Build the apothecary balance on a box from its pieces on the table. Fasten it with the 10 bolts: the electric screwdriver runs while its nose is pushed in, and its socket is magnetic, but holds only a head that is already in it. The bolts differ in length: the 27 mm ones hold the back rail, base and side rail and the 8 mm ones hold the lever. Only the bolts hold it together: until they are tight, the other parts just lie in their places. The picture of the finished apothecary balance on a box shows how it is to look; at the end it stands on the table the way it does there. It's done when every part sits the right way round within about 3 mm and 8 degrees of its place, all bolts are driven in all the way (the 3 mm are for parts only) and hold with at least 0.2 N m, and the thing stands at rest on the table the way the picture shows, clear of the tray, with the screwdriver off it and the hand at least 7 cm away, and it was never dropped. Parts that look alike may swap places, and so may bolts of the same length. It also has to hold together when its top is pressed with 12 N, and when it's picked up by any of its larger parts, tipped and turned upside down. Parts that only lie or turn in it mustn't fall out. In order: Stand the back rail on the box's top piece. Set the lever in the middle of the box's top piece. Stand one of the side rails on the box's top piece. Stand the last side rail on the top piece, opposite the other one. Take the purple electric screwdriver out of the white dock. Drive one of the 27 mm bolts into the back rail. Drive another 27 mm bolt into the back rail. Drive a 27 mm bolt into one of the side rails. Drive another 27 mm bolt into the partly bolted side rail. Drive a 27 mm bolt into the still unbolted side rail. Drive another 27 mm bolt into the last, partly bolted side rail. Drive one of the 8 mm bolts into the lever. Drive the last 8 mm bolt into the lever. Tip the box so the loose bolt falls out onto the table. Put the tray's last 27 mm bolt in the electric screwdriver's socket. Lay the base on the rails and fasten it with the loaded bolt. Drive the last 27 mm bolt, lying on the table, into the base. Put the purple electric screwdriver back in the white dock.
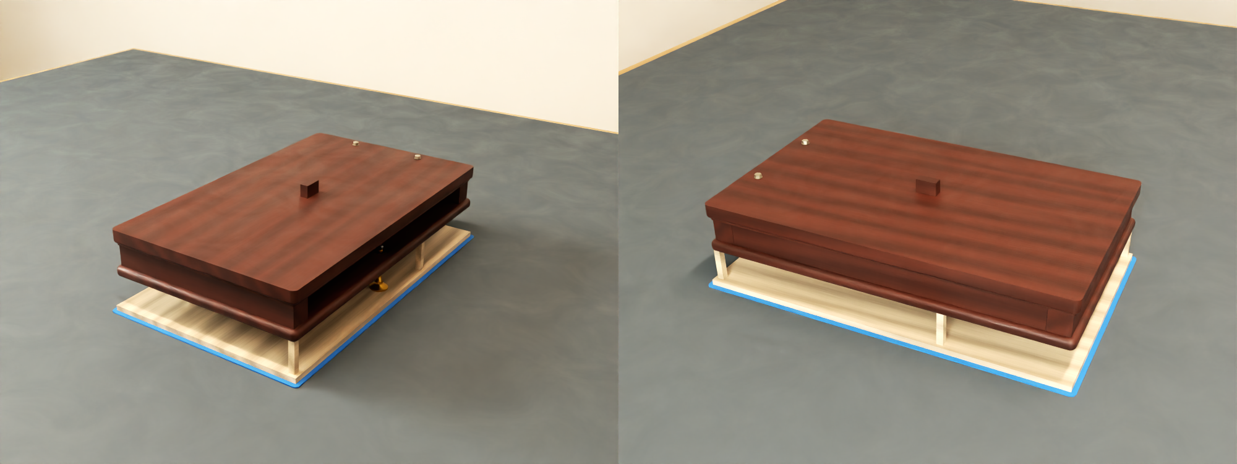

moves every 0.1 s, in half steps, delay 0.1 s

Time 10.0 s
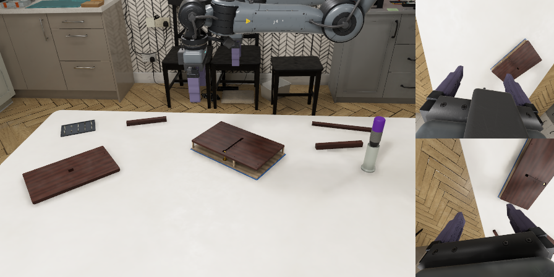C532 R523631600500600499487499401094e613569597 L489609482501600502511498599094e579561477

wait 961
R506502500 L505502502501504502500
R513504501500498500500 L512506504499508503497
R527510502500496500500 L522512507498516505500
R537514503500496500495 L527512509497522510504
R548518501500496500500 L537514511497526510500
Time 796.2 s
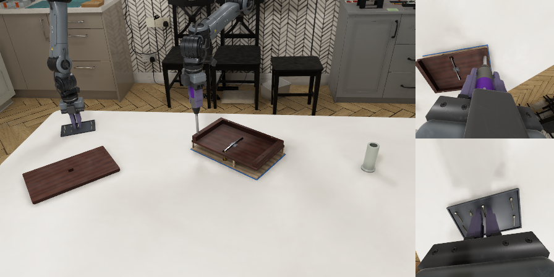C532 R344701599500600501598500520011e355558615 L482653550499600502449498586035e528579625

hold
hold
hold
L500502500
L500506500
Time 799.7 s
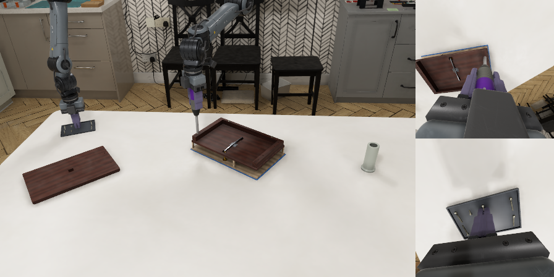C532 R344701599500600501598500520001e355558615 L482655550500600503449497586035e527579624

hold
L501510502
hold
L501512502
hold
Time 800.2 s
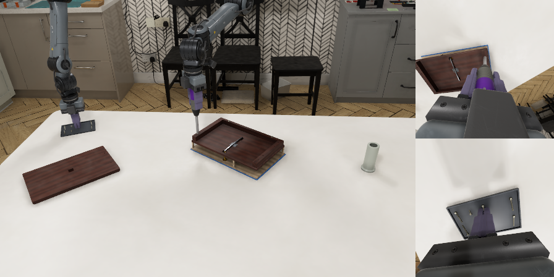C532 R344701599500600501598500520001e355558615 L482655550500600503449497586035e527579624

hold
hold
R498494501 L501510502
R500488500
R506480500501502497500
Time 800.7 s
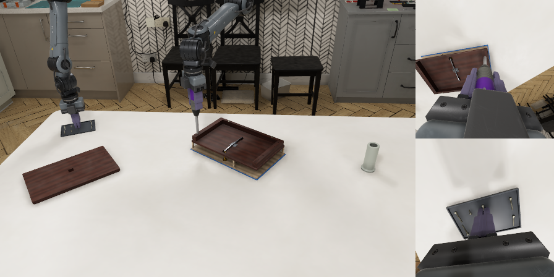C532 R344700599500600501598500520001e355557615 L482655550500600503449497586035e527579624

R519474495502506495500 L501510502
R536472494505512492500
R555472492510514487500 L501510502
R573476484513518484500 L501512502
R587480481514524482500
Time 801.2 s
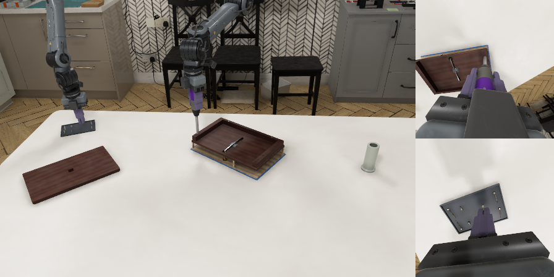C532 R352694597507600505599493513001e351552618 L482655550500600503449497586035e527579624

R596484482515526479500e509514490
R597488484515524479500
R599488483515524477500
R599484485515524479500
R597482479515524479500
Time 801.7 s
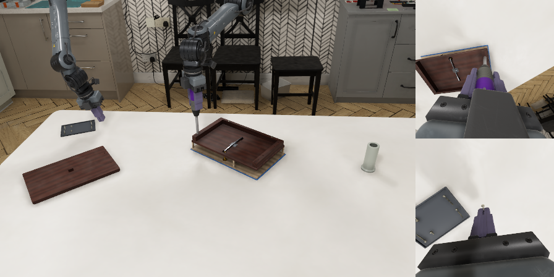C532 R378689593528595514596474487001e354556617 L482655550500600503449497586035e527579624

R596482476515526479500
R596480476515526479500
R594476476515524479500
R593480479515524479500
R593484479515524479500 L501510502
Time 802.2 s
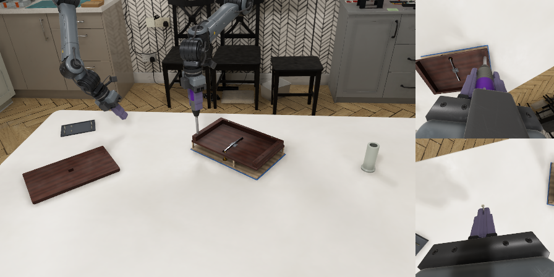C532 R405684587550585518583460461001e362563615 L482656550500600503449497586035e527579624

R595484478515524479500
R593480475515524479500 L501512502
R594480472514526480500
R594482472514526480500
R596482476515524479500
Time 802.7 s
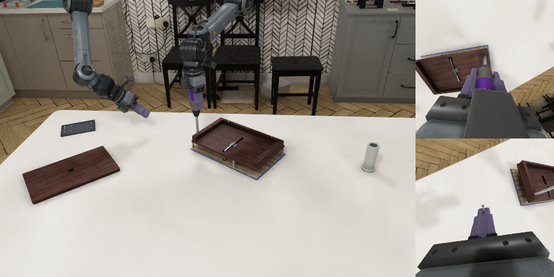C532 R432679580569570515561453437001e374570612 L482656550500600503449497586035e527579624

R595478478515524479500
R594478483515524479500
R593480485514524480500
R581482483512524482500
R568484482511520485500
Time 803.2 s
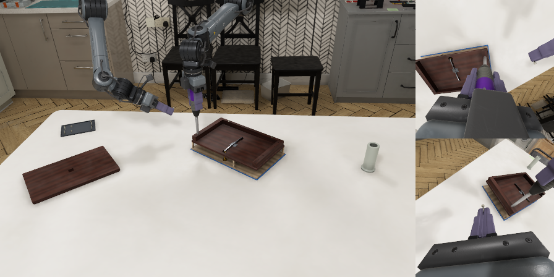C532 R459673574585553506535454419001e388576610 L482656550500600503449497586035e527579624

R548488486508514488500
R532492490505510492500
R513496495
hold
R500500500502500499500
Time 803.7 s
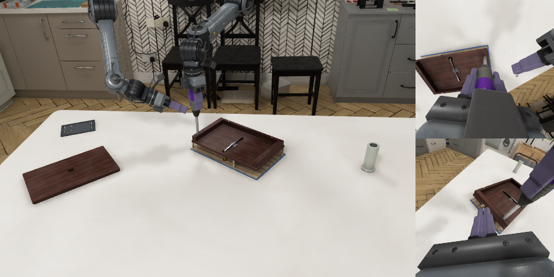C532 R471670571590544498520457412001e396577610 L482656550500600503449497586035e527579624

hold
R500500500500500500500
R498500501
hold
hold
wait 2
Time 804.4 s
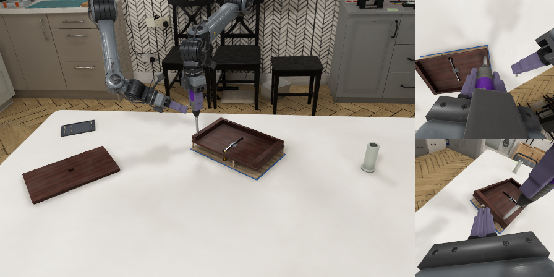C532 R471670571590544499520457412001e396577609 L482656550500600503449497586035e527579624

hold
hold
hold
hold
hold
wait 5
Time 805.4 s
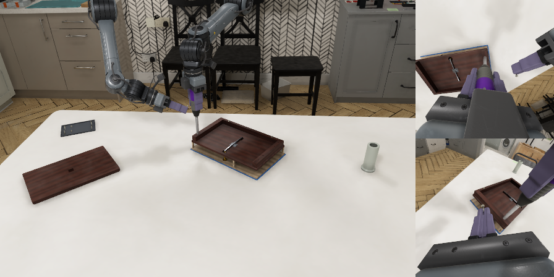C532 R471670571590544499520457412001e396577609 L482656550500600503449497586035e527579624

hold
hold
hold
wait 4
L501510502
L501506502
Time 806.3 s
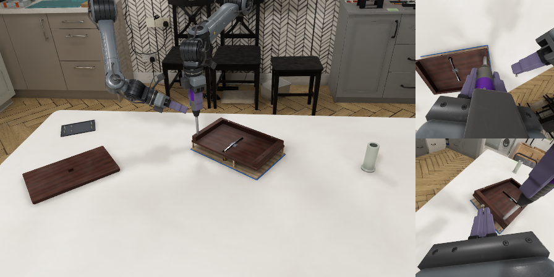C532 R471670571590544499520457412001e396577609 L482656550500600503449497586035e527579624

L498498501
L496488500
L495480498
L494472496
L494472496
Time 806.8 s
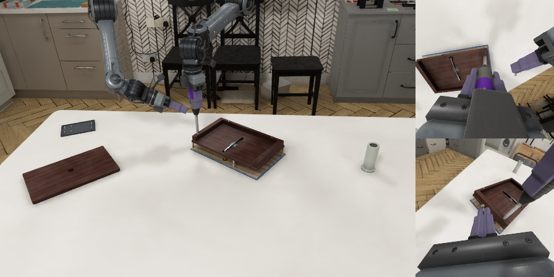C532 R471670571590544499520457412001e396577609 L481653550500600502449498586035e528580624

L496480500
L497488499
L499494498
hold
hold
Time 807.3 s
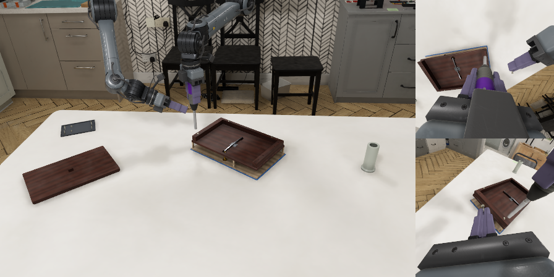C532 R471670571590544499520457412001e396577609 L480649549499600502449498586035e529580624

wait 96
L500496500
L500490504498498501500
L501484513495494504500
L501480525492492507500
L503480542487488511500
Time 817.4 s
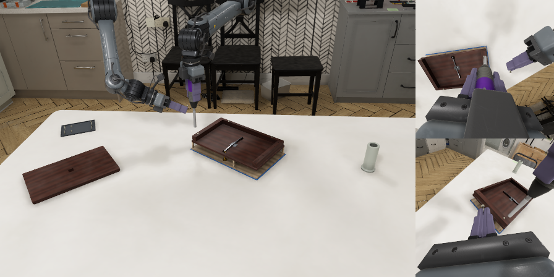C532 R471670571590544499520457412001e396577609 L481646551497600500447499584035e530579626

L502480555482484515500
L502480566481482518500
L500478566479480519500e538466599
L500478566479478519500
L503478568479480519500
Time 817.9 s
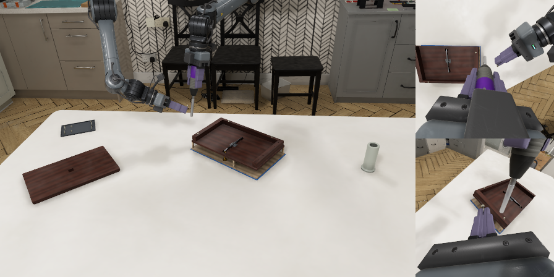C532 R471670571590544499520457412001e396577609 L481641567483597481433503574035e539574649

L503478569478480519500
L505478569478480519500
L504482561481482518500
L501488547484484515500
L498498529488490509500
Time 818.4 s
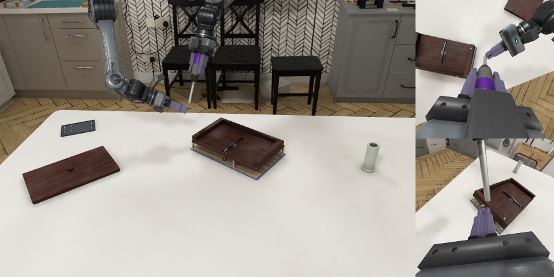C532 R471670571590544499520457412001e396577609 L482636585472587459420503560035e549558672

L497506514493494505500
L497510503
L495508498
hold
hold
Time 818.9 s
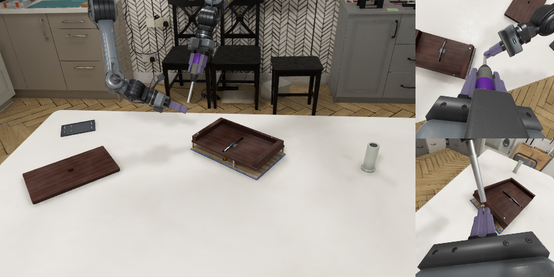C532 R471670571590544499520457412001e396577609 L481637588471584454417503556035e550555676

R500498500
L500500500
hold
L500498500499500503500
hold
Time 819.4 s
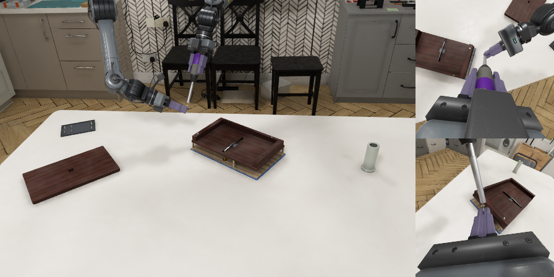C532 R471670571590544499520457412001e396577609 L481638588471584454417503556035e550556676

L500498500500500500500
R500502500
R500500500
R502500499
hold
hold
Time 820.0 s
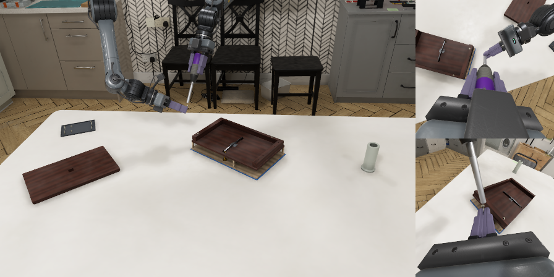C532 R471670571590544499520457412001e396577609 L481637588471584454417502556035e550556676

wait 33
L503500501
L503504503
L504506505
L501506502
L499504498
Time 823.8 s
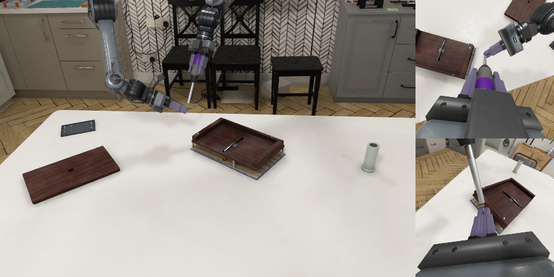C532 R471670571590544499520457412001e396577609 L481639588471584454417502556035e550555676

L499502496
L499502498
L497504499
hold
R500498500 L499500498
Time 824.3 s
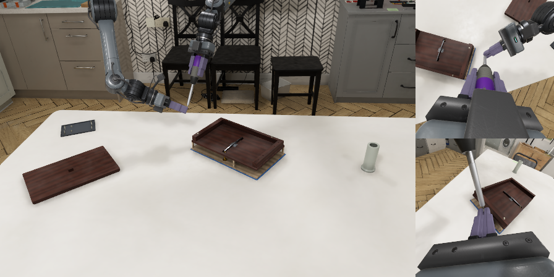C532 R471670571590544499520457412001e396577609 L481640588471584453417502556035e550556675

R500498500 L501498497
L504498499
L504500499
L500500500
L498500501
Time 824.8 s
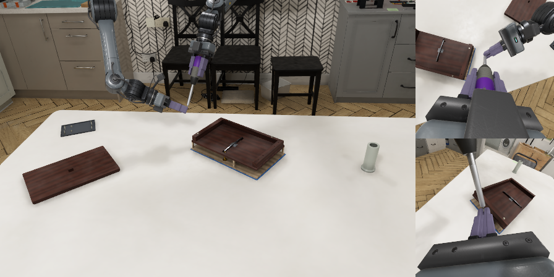C532 R471670571590544498519457412001e396577609 L481640587470584454417502556035e550556674

hold
hold
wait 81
R500500500500500500515
R500500500500500500512
hold
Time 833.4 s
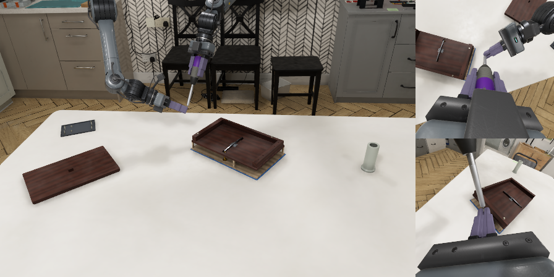C532 R471670571590544499520457412001e396577609 L481640587471584454417502556035e550556675

hold
hold
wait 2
R497500499
R493498498
R485494499
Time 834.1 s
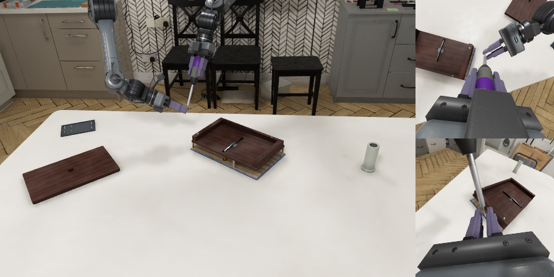C532 R471670571590544499520457412013e396577609 L481640587471584454417502556035e550557675

R475490501498498501500 L502498499
R460492503495494504500 L506498498504500499500
R446496506493492509500 L511500496507500495500
R439502509488488513500 L513500490509500495500
R435510515484482515500 L516500492510500494500
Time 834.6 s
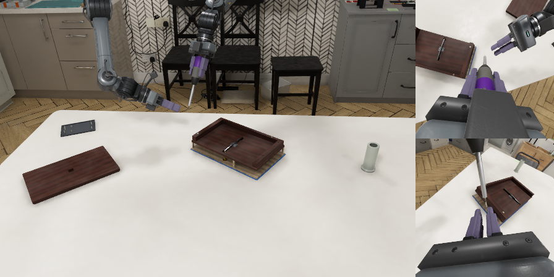C532 R462669571588547500524455414013e390576612 L482640587472585456417502556035e550557674

R433516515483480517500 L519500488512500493500
R430520519482480520500 L521500488514500492500
R431522521482478520500 L523500487514500492500
R433522520482478520500 L525500488513500490500
R432522518482478520500 L525498486513500490500
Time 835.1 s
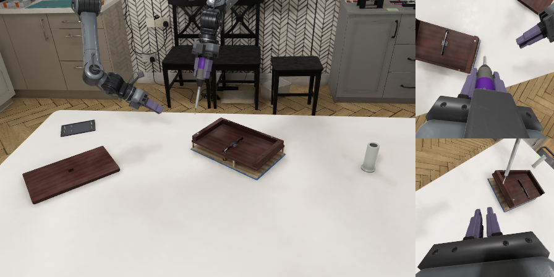C532 R443673576578562507548449429013e379571615 L488641584478592467417501557035e548560671

R431522516482478520500 L523498487514500492500
R432518512482478520500 L521498488514500492500
R432516512481480518500 L523498487514500492500
R432518512481480518500 L521500488514500492500
R432518512482478520503 L521500488513500490500
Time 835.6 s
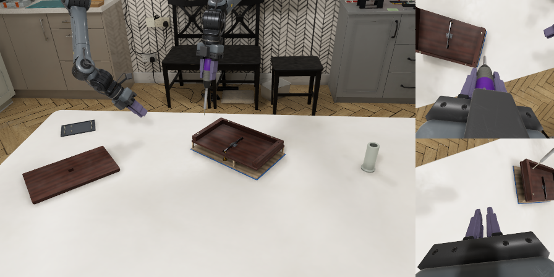C532 R424678580563577509570449450013e369566618 L494641580486597480418500557035e547564665

R430518512480478521500 L523498487513500490500
R429518515480480521500 L524500489516500492500
R428518519482480520500 L520500490516500492500
R429516517482478520503 L520500490512500493500
R431518516480478521496 L520502490510500494500
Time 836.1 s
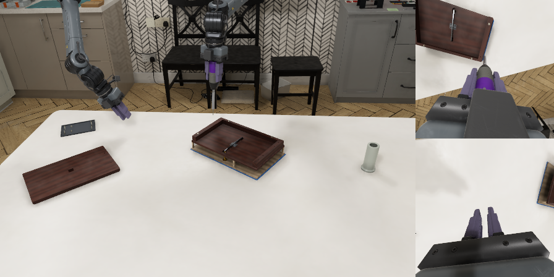C532 R404683584545589505587457475016e361560622 L500641577494600495418498557035e547570656

R430520519480478521495 L513508495509500495500
R429520515482480520500 L507512497505500496500
R430518512482480520505 L504514499
R432516513482478520500 L502514499502500499500
R430516512480478521500 L500512500
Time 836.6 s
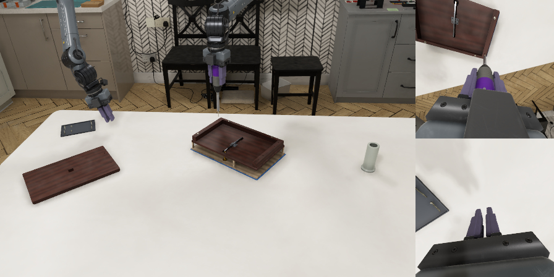C532 R384688588527596496596473501011e356554625 L503644575499600501418498557035e546571652

R431514510480480521500 L501508497
R432514513482480520500 L502506499
R439514513483482517500
R449512511486486514500 L500502500
R466510507491490510500
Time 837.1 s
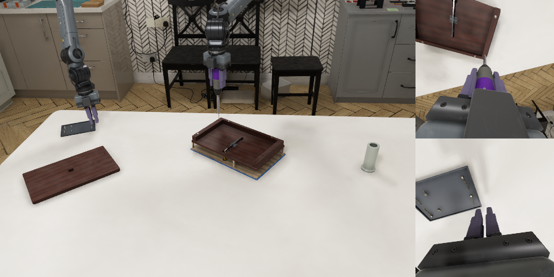C532 R365692591511598483597493524011e355552627 L503647575499600502417498556035e544572652

R480506504494494507500
R492502501
hold
R500500500
hold
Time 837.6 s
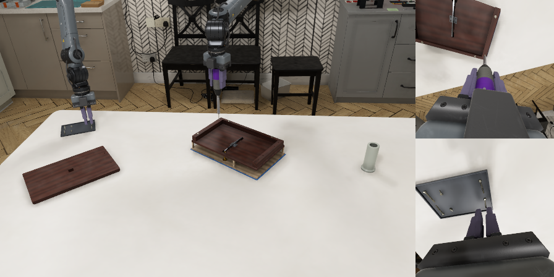C532 R360694592507597479596499529011e355552627 L503647575499600502417498556035e544572652

hold
hold
hold
hold
hold
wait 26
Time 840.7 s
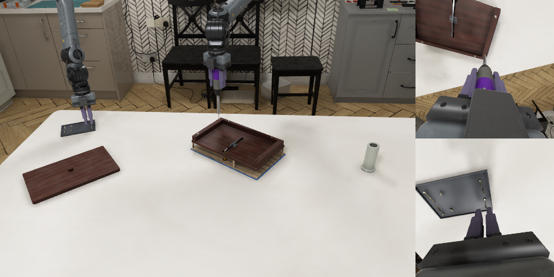C532 R360694592507597479596499529011e355552627 L503647576499600502417498556035e544572652

hold
hold
hold
hold
hold
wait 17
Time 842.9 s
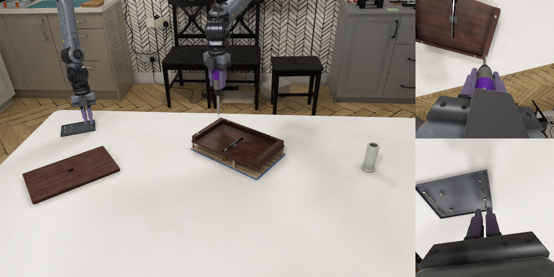C532 R360694592507597479596499529011e355552627 L503647576499600502417498556035e544572652

hold
hold
hold
hold
hold
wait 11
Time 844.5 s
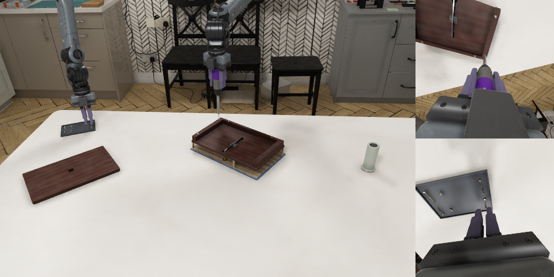C532 R360694592507597479596499529011e355552627 L503647576499600502417498556035e544572652

hold
hold
hold
hold
hold
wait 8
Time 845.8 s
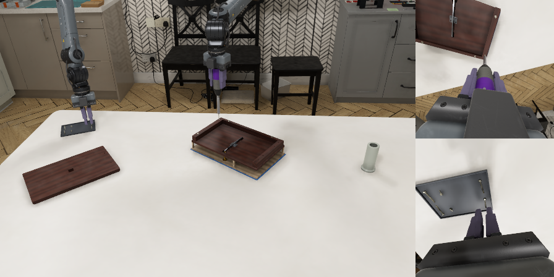C532 R360694592507597479596499529011e355552627 L503647576499600502417498556035e544572652

hold
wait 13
R501502502 L500500500
R503506507 L500504500
R504512511 L502506499
R502518510 L502504499
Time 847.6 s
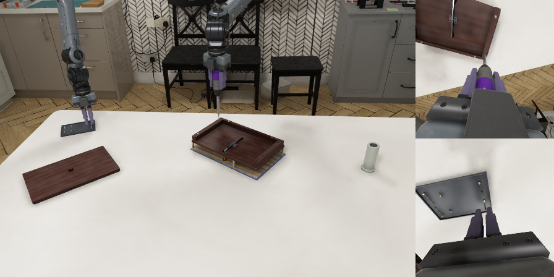C532 R360695593507597479596499529011e356553628 L503648575499600502417498556035e543572652

R500518504 L500504500
R499514503 L500504500
R501510502
R500506500
R497502499
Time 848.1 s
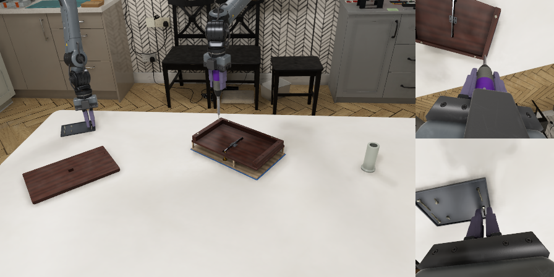C532 R361699594507597479596499529011e359556626 L503648575499600502418498556035e543572653

R494500500
R493500498
R492500497
hold
R501498497
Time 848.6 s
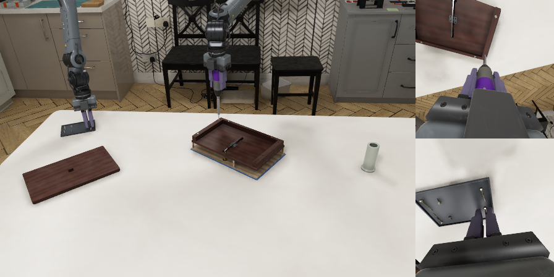C532 R359699594507597479596499529011e359556625 L503648575499600502417498556035e543572653

R505500496
R503502492
R503504492
R503504497
hold
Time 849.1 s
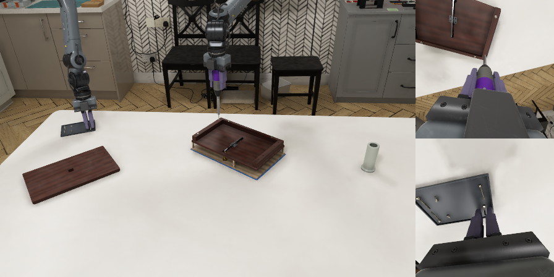C532 R360699593507597479596499529011e359557625 L503648575499600502417498556035e543572653

hold
R498502501
hold
R500500500
hold
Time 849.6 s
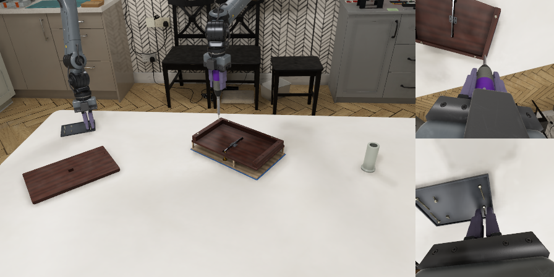C532 R360700593507597479596499529011e360557624 L503648575499600502417498556035e543572653

hold
hold
hold
hold
hold
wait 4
